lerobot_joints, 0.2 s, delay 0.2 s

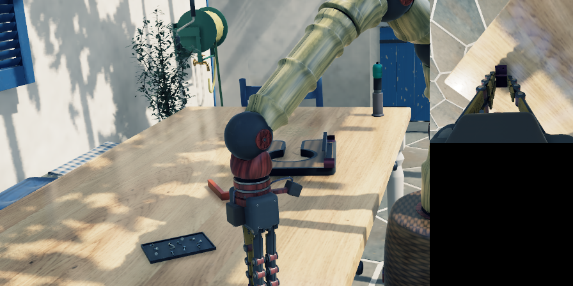R joints -59 17 30 78 0 55 12, 356 533 40, -1 -1 -100, 73 -68 0, 29. Torso joints 18. Base. Camera 20 1516 591, 36 -89 -26, -93 -36 -8
{"j1.pos": -58.5, "j2.pos": 17.2, "j3.pos": 30.1, "j4.pos": 77.6, "j5.pos": 0.1, "j6.pos": 55.3, "j7.pos": 11.7, "grip.pos": 22, "t1.pos": 17.7, "forward.pos": 0.0, "left.pos": 0.0, "turn_left.pos": 0.0}

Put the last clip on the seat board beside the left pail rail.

{"j1.pos": -58.6, "j2.pos": 17.0, "j3.pos": 29.4, "j4.pos": 77.2, "j5.pos": 0.0, "j6.pos": 56.8, "j7.pos": 11.8, "grip.pos": 0, "t1.pos": 17.7, "forward.pos": 0.0, "left.pos": 0.0, "turn_left.pos": 0.0}
